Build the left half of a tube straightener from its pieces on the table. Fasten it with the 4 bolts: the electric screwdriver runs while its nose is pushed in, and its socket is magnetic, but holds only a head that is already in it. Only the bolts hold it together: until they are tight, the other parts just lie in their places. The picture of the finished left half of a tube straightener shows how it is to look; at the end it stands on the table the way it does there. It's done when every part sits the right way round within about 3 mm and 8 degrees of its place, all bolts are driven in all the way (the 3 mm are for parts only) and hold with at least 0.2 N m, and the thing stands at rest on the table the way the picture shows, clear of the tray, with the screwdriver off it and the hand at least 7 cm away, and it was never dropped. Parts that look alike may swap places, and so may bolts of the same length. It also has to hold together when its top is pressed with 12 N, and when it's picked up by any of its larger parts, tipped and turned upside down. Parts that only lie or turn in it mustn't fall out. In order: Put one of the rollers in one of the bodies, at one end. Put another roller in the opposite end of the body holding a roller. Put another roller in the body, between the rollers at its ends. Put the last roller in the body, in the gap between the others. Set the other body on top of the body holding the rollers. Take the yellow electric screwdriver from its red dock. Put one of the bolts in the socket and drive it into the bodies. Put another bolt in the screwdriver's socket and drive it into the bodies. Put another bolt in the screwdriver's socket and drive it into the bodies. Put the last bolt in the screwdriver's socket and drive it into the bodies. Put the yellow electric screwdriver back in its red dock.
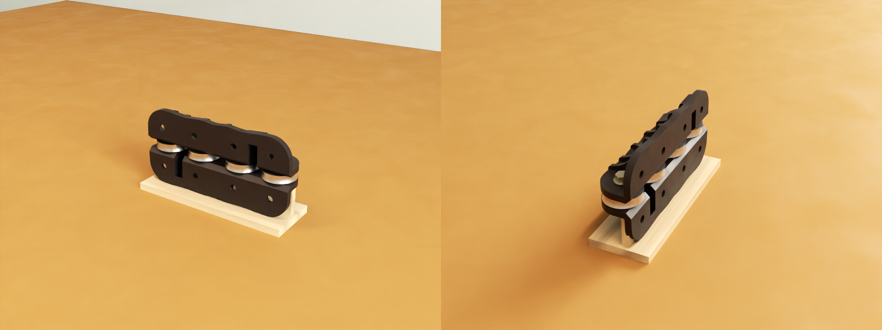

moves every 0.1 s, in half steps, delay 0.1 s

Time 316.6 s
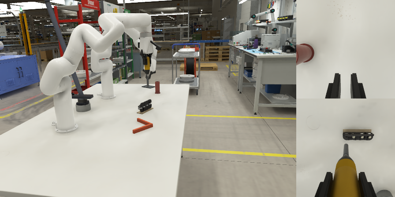C516 R499546635501600500445501417035e430501555 L497594755480593469402483511014e437488711

L495526602521488491500e534514495
L493528606523486489500
L496526603522488488500
L494524607522486488500e542518512
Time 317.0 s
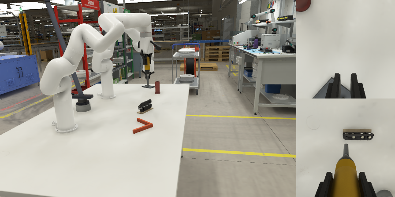C516 R499546635501600500445501417035e430501555 L495600777489598483401488498014e444491711

L496524603522486488500
L496526595520488489500
L494532583516488491500
L500544552512494492500e538524519
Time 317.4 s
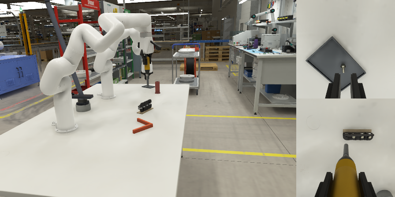C516 R499546635501600500445501417035e430501555 L494605799497600496401496487014e453495715

L499548528509496495500
L500538508
L500522503
L503512497
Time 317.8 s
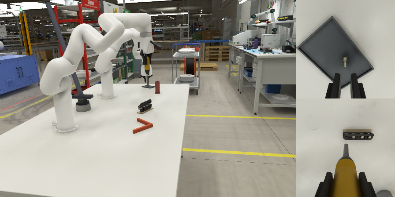C516 R499546635501600500445501417035e430501555 L493613805500600500401500484014e459499719

hold
hold
hold
hold
L500500500
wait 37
L500508500
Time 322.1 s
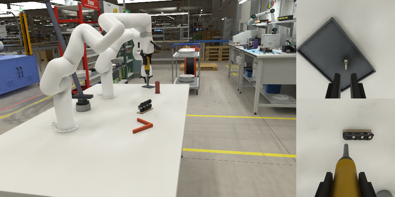C516 R499546635501600500445501417035e430501555 L493614804500600501401500484014e460500719

L500518500500498500500
L499526499
L500526500499498499500
L499524501
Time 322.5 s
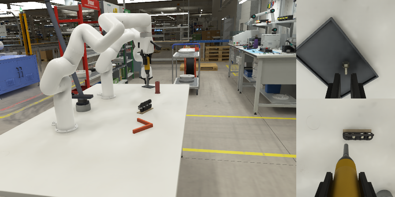C516 R499546635501600500445501417035e430501555 L493618804500600500401500484014e461501720

L499520501
L500514500
hold
hold
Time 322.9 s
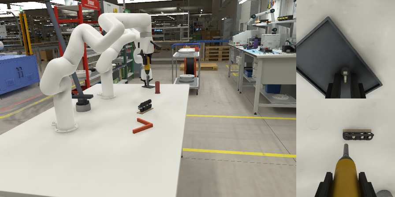C516 R499546635501600500445501417035e430501555 L493622804500600500401500483014e463503722

L500500500500500500493
L500500500500500500486
hold
hold
hold
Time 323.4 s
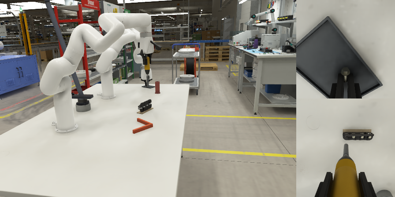C516 R499546635501600500445501417035e430501555 L493622805500600500401500483005e463503722

hold
hold
hold
hold
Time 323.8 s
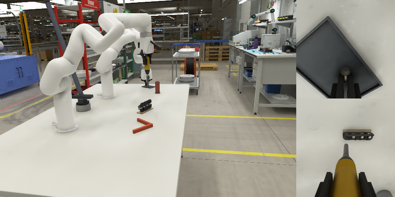C516 R499546635501600500445501417035e430501555 L493622805500600500401500483004e463503722

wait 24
L500496500
L500482500e495496489
L501462499
L504436493499502501500
L505420482496504504500
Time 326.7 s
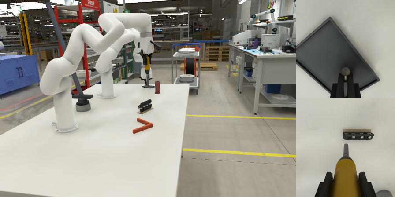C516 R499546635501600500445501417035e430501555 L493618804501600500401501483004e462501720

L506426448488512508500e453468473
L505448415481520512500
L506472395477524514500
L506486393474524513500e472486488
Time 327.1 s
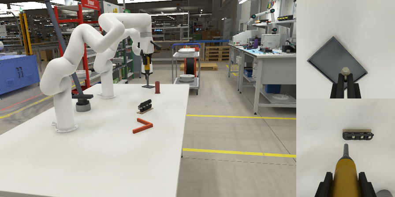C516 R499546635501600500445501417035e430501555 L494603794496600493400496492004e451494715

L507492388471526513500
L510490386470526512500
L508488390471524511500e486494497
L509488384470526509500
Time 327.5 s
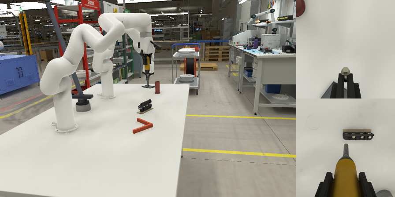C516 R499546635501600500445501417035e430501555 L496601771485596477401488511004e445491713

L510488386470524509500
L511488387470520509500e503502492
L510490388470518506500
L510492391470518506500
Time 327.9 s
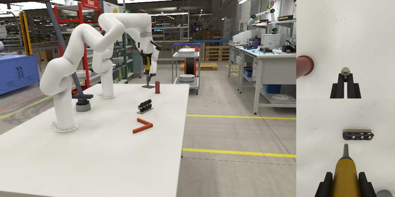C516 R499546635501600500445501417035e430501555 L498598747474588461406486531004e443490712

L510494388469516508500e522512482
L509496387470512509500
L507498391472510508500
L507498391472510508500e529518478
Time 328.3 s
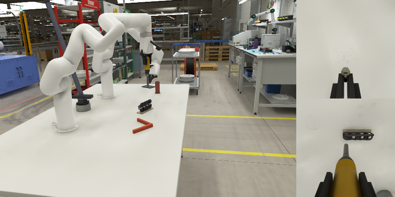C516 R499546635501600500445501417035e430501555 L500597724465577447411489544004e446492709

L508498390470508509500
L510496391471504511500
L510500391471502511500
L513500391473502509500
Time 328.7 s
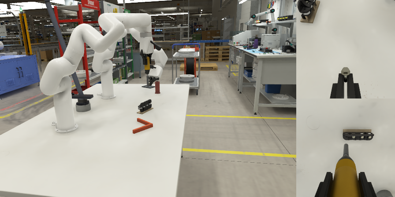C516 R499546635501600500445501417035e430501555 L502596701456562435414493551004e452496705

L511502396473502512500e535530473
L511502396474502513500
L510502391474502513500
L513500391474500511500
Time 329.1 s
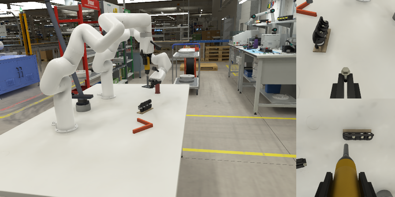C516 R499546635501600500445501417035e430501555 L504596678450545426416496554004e458501700

L511500393474500511500
L507500400477498511500e523532475
L495502411483500508500
L484504422487500504500
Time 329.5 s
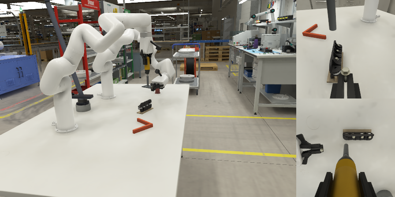C516 R499546635501600500445501417035e430501555 L507596655446527420417499556004e464508695

L475506433493498504500
L472504444497498503500
L477502458
L484502474
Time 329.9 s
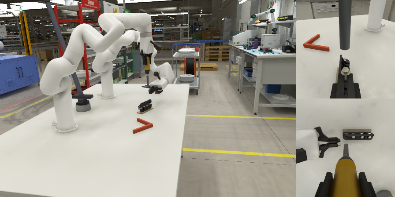C516 R499546635501600500445501417035e430501555 L502597641445520419417500556004e463509692

L492502488
hold
hold
hold
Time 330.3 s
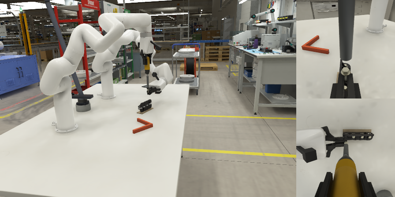C516 R499546635501600500445501417035e430501555 L500597637446520418417500555004e462508691

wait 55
R500504500
R500514500
R501522499
R500518500
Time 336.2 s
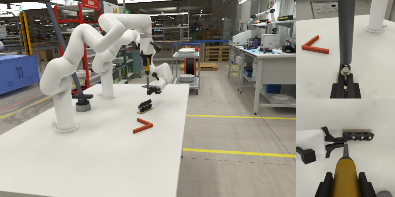C516 R499548635501600500445500417035e430501555 L500597637446520419417500555004e462508691

R499512501
R499508501
R501508499
R501510499 L500498500
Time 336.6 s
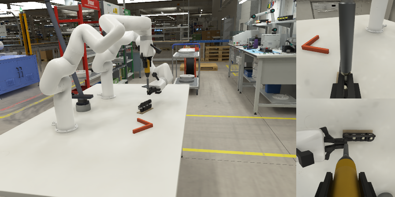C516 R499551635501600501445501417035e430501554 L500598637446520419417500555004e462508691

R501510499
hold
hold
R500508497
hold
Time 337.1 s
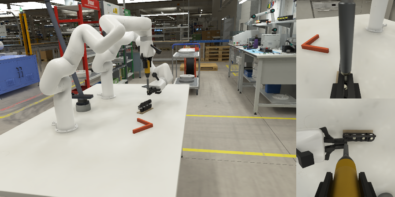C516 R499552635501600501445501417035e430501554 L500598637446521419417499555004e462508691

R501510499
hold
hold
R500510497
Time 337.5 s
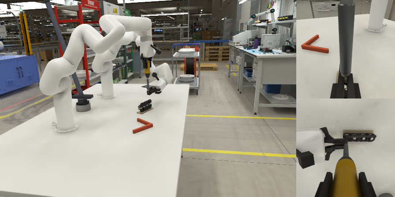C516 R499552635501600501445501417035e430501553 L500598637446521419417500556004e461508691

hold
hold
hold
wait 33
L500498500499500501538
